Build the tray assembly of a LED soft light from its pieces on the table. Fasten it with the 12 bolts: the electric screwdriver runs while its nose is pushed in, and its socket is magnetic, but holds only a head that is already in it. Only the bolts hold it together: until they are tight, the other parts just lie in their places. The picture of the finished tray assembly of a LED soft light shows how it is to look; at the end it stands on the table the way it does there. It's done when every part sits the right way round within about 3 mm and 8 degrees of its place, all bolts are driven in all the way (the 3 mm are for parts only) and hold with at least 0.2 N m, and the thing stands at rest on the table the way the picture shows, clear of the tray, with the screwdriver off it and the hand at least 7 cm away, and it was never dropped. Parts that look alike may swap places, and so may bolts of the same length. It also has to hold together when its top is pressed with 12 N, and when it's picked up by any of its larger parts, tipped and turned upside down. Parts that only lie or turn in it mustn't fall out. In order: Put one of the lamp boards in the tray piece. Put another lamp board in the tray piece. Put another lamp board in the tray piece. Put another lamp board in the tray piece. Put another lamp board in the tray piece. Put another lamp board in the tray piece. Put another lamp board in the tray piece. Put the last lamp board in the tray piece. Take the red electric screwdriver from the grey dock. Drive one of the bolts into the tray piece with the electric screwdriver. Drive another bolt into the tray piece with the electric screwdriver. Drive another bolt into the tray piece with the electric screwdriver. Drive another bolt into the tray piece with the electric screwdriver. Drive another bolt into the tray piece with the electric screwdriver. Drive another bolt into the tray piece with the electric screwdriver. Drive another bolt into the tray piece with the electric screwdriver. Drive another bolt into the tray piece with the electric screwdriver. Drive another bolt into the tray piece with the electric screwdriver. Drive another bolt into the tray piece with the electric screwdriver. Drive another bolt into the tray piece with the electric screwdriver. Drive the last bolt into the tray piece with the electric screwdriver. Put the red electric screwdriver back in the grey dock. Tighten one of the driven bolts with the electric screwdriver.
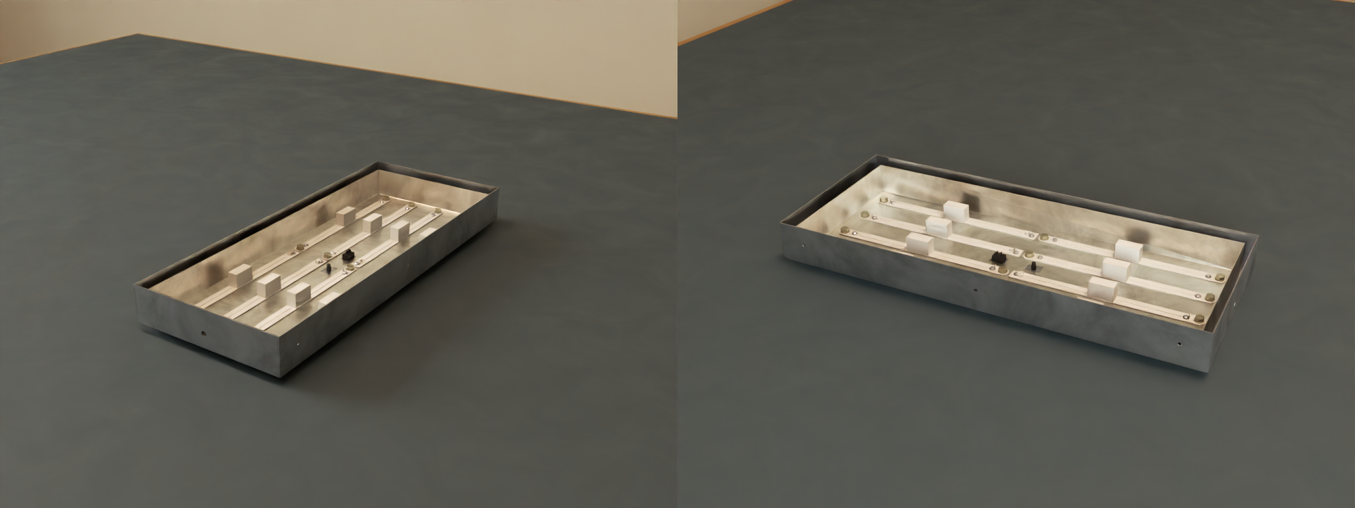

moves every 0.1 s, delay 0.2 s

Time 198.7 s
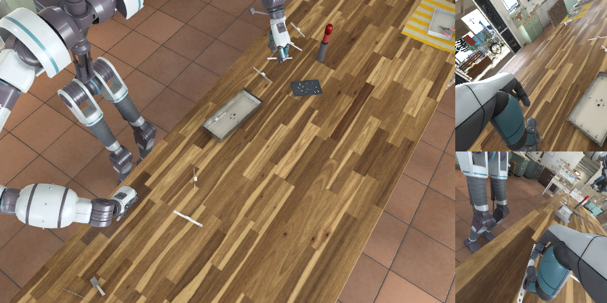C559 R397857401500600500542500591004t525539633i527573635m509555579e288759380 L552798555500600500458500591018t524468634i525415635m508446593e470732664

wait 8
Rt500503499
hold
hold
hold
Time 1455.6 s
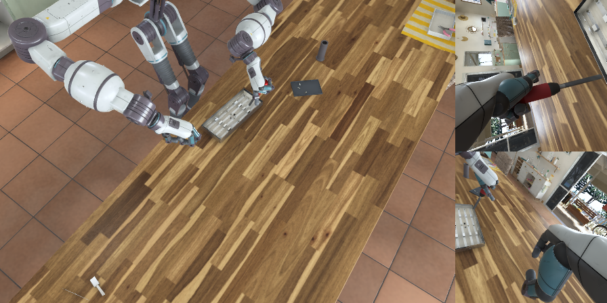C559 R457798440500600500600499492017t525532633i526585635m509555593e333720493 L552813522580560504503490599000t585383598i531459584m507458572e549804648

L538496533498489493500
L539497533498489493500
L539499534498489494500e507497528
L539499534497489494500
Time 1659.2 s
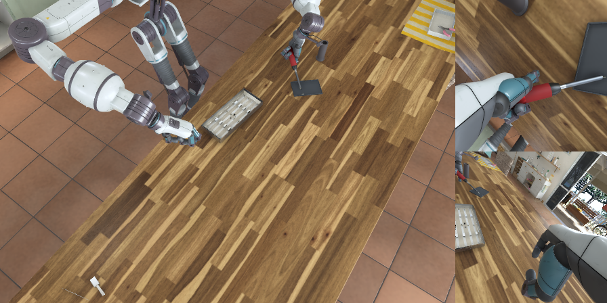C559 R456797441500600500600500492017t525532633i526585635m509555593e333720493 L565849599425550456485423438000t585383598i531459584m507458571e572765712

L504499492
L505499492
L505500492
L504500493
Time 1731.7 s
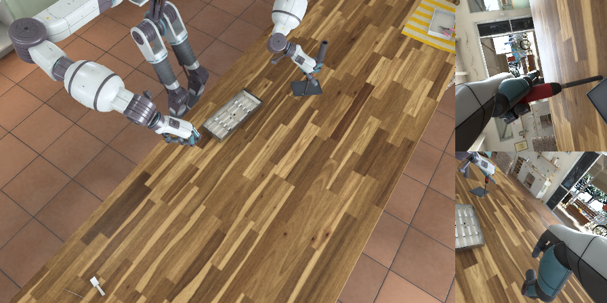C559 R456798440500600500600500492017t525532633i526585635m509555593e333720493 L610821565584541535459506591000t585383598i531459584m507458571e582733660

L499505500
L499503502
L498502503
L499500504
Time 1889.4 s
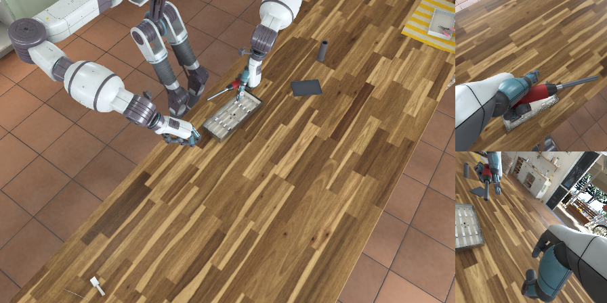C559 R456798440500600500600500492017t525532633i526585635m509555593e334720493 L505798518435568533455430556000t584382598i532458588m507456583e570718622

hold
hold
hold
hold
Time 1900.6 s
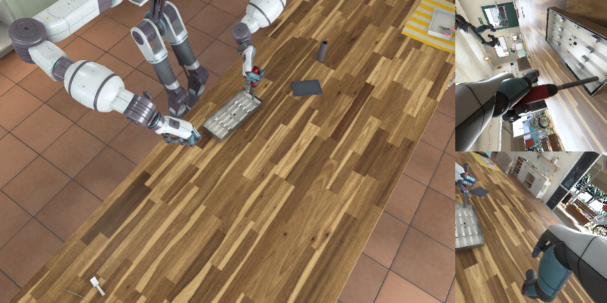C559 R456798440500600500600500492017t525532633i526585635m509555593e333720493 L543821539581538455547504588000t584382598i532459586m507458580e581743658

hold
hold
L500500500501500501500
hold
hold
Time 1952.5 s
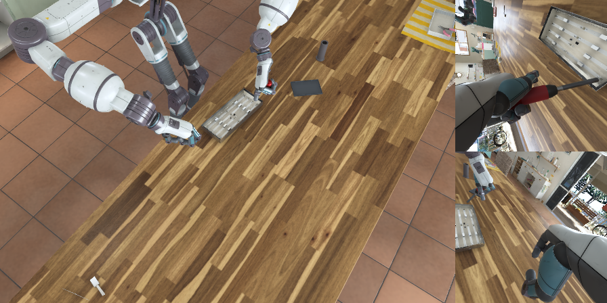C559 R456798440500600500600500492017t525532633i526585635m509555593e333719493 L555820522569569478550477583000t583382598i531460585m507460578e575709635

L533477534494511503500
L533481536493513504500
L533484537492514504500
L532485537492515504500
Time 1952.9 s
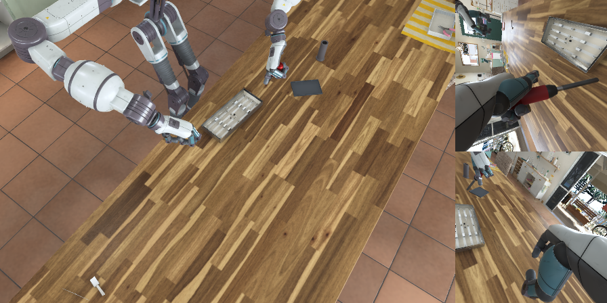C559 R457797440501600500600499492017t525532633i526585635m509555593e333719493 L567809535563569465561484578000t583382598i531460585m507460578e580702658

L530487537492516503500
L529488537492517503500
L530491538492517503500
L531492538492517502500
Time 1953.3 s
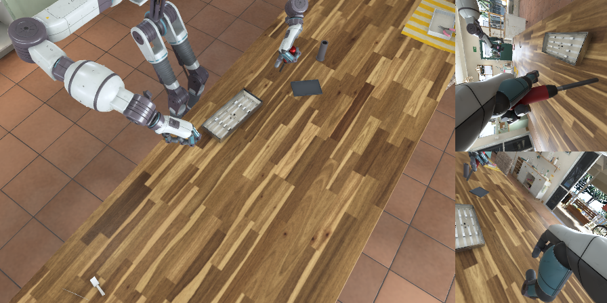C559 R456797441501600500600499492017t525532633i526585635m509555593e333719493 L579803549550566444577496564000t583382598i531460585m507460577e581703686

L531492538492517502500e494513539
L531491538492517501500e494521538
L530492540493517501500e494529537
L530494542494517500500e494533533
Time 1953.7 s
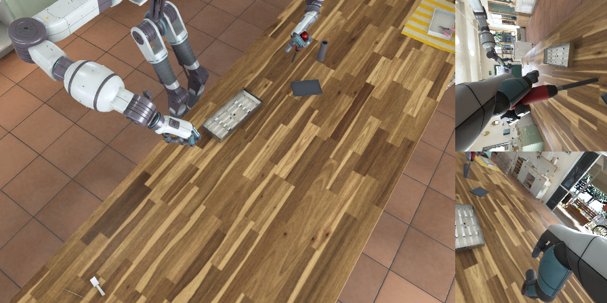C559 R456797440501600500600499492017t525532633i526585635m509555593e333719493 L590798564533558426590504543000t583382598i531461585m507460577e579706706

L531495543494516500500
L531495543494516500500
L531497541494516499500
L531498539495514499500e501507498
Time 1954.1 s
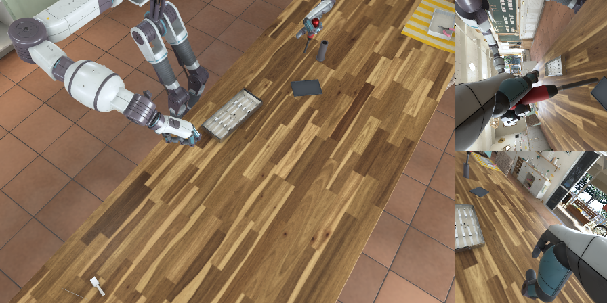C559 R457797441500600500600500492017t525532633i526585635m509555593e333720493 L601795581514550415598507520000t583382598i531461585m507460577e576718720

L533498538496511499500
L533497536497508499500
L533499534499505499500e502503495
L528499527500503500500
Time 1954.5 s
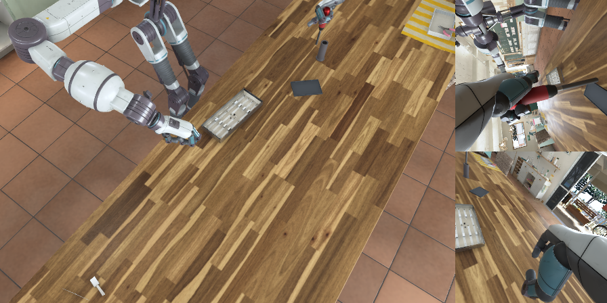C559 R457798440500600500600500492017t525532633i526585635m509555593e333720493 L614794597499543410600506502000t583382598i531461585m507460577e576721721

L520499517
L511501508
L504500503
hold
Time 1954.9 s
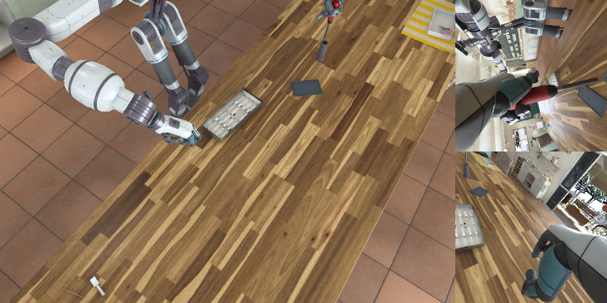C559 R457797441500600500600500492017t525532633i526585635m509555593e334720493 L624793608495542409600506497000t583382598i531461584m507460576e576723719

hold
L500500500501500499500
hold
hold
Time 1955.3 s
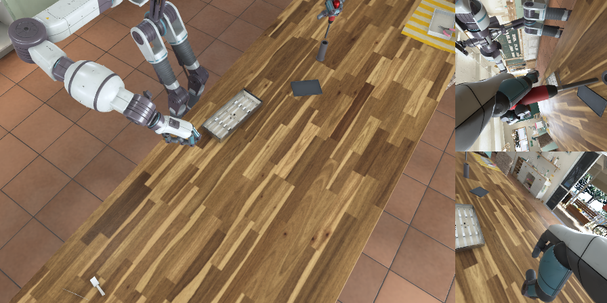C559 R456797440500600500600500492017t525532633i526585635m509555593e333720493 L624793608495542409600506498000t583382598i531461584m507460576e576723719

L500499500
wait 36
L500500500
L500502500
L500506500
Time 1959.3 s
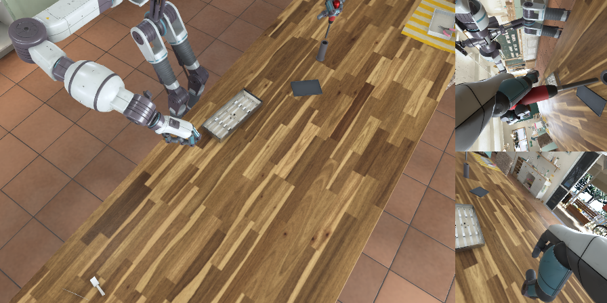C559 R456798440500600500600500492017t525532633i526585635m509555593e333720493 L624794608495542409600505497000t583382598i531461584m507460576e576723719

L499510500500500499500
L499515499
L499518499e502506494
L500522499
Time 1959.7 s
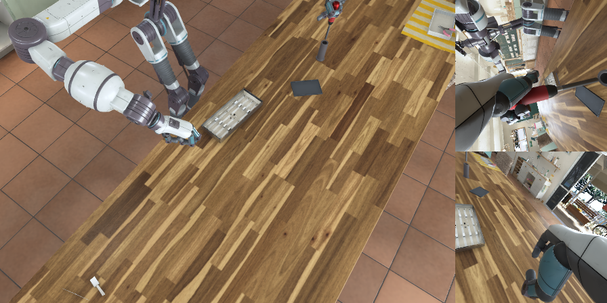C559 R456798440500600500600500492017t525532633i526585635m509555593e333720493 L624796608496542409600505497000t583382598i531461584m507460576e577724718

L500525500
L500528500
L500527500e502510491
L500526501
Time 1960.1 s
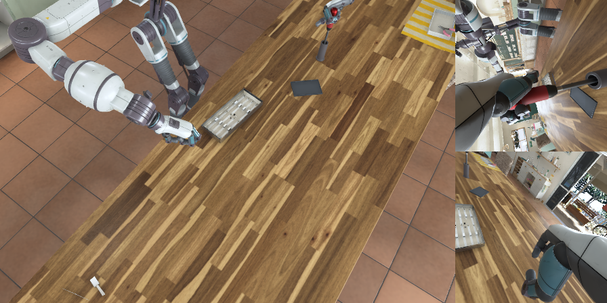C559 R456798440500600500600500492017t525532633i526585635m509555593e334720493 L624805607496542409600505497000t583382598i531461584m507460576e577729715

L500526500
L500526500
L499524500
L499519500
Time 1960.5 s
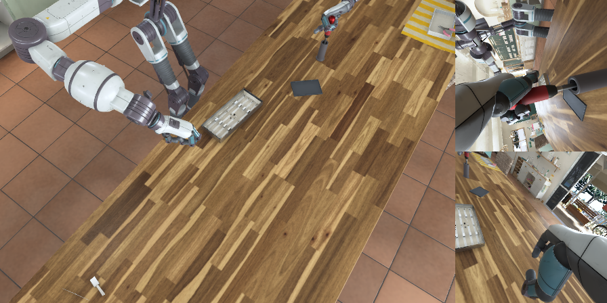C559 R456797440500600500600500492017t525532633i526585635m509555593e334720493 L624817607496541409600504497000t583382598i531461584m507460576e579734711

L499512500
L500505500
L500501500
hold
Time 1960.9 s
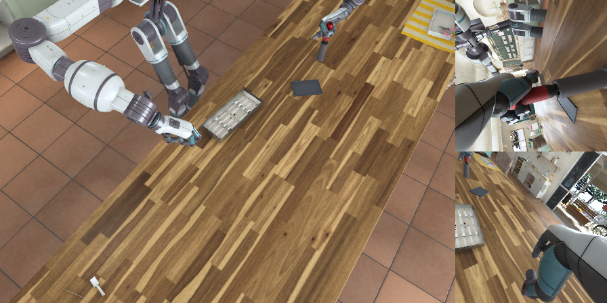C559 R457798440500600500600500492017t525532633i526585635m509555593e334720493 L624825607496541409600505497000t583382598i531461584m507460576e579739708

L500500501
hold
hold
L499501500
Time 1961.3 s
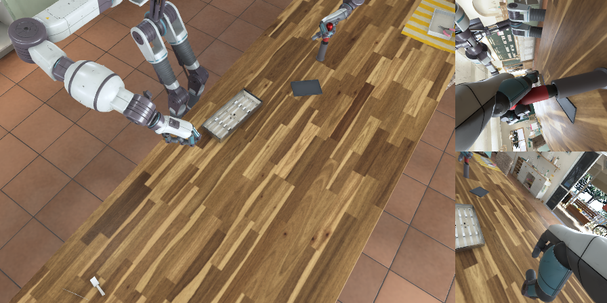C559 R456798440500600500600500492017t525532633i526585635m509555593e333720493 L624826607496542409600504497000t583382598i531461584m507460576e579739708

L499502500
L500504500e501499497
L501505500
L500504500
L500502500
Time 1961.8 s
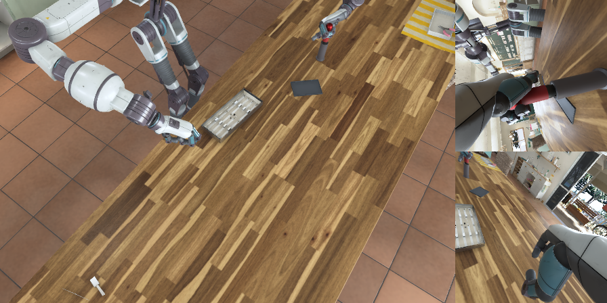C559 R456798441500600500600500492017t525532633i526585635m509555593e334720493 L624827607496542409600504498000t583382598i531461584m507460576e579740708

L500499500
R500501500
hold
hold
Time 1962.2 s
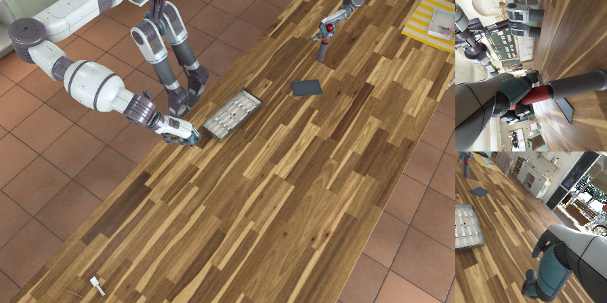C559 R456798440500600500600500492017t525532633i526585635m509555593e333720493 L624828607496542409600504497000t583382598i531461584m507460576e579740707

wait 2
L500500500i500499494m501494493
Li500492513m500492514
L499500501i500468536m500473544
L497499502i501447540m500445557
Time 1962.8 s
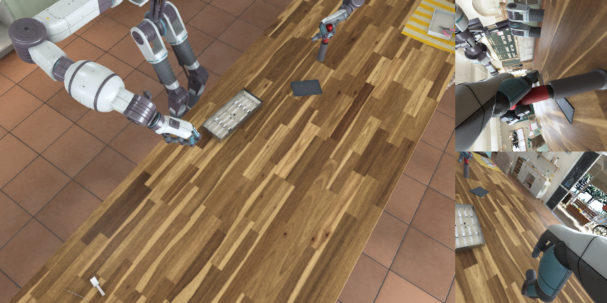C559 R456798440500600500600500492017t525532633i526585635m509555593e334720493 L624827607496542409600504497000t583382598i531461584m507460576e579740707

L494500504i502446528m500437544
L492499508i502468512m500463517
L490499514i501485504m500483504
L486497518i500496502m500496501
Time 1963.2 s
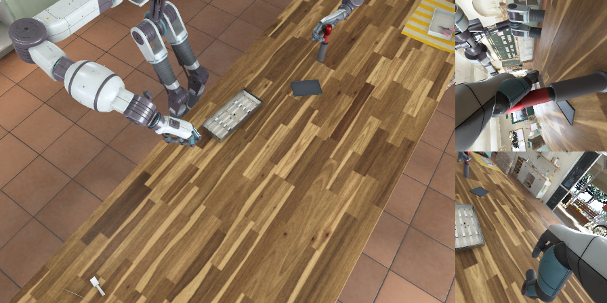C559 R456798440500600500600500492017t525532633i526585635m509555593e334720493 L623827608496542409600504497000t584382599i532407627m507403636e579739708

L484495521
L481492523
L478491525e488488532
L478489526
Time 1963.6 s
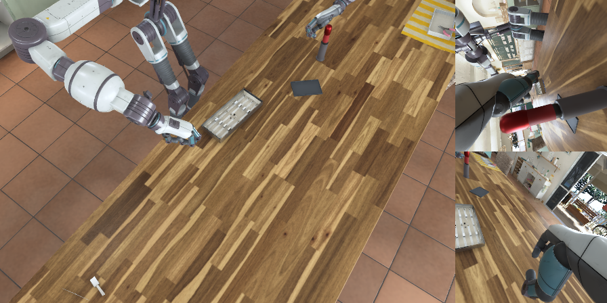C559 R457798441500600500600500492017t525532633i526585635m509555593e334720493 L617826616496542409600504498000t584382599i533399630m507395638e576737718

L479489526
L481491524e483500533
L484491520
L489494514
